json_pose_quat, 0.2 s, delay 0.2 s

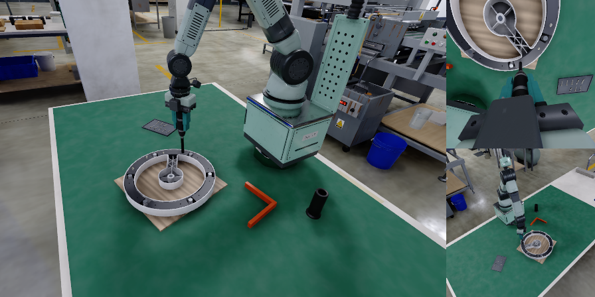R 368 -143 163, 0 0 -100, 59 -81 0, 29. Camera 659 572 616, -45 -68 -58, -85 52 6
{"arm": {"position": [0.368, -0.143, 0.163], "rotation": [0.001, -0.951, -0.309, 0.000], "gripper": 0.029}}

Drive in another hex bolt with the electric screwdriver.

{"arm": {"position": [0.368, -0.143, 0.160], "rotation": [0.000, -0.951, -0.309, 0.000], "gripper": 0.001}}
